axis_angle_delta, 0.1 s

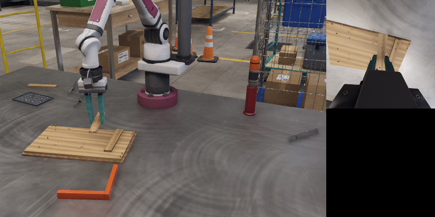R 391 -24 845, -1 1 -100, -40 92 1, 23. Camera 1176 582 1318, -82 -39 -41, -42 91 -1

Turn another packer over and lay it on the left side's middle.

position: 1.3 -2.6 -2.7; rotation: -0.14 -0.06 -0.99 6.6; gripper: 0.0
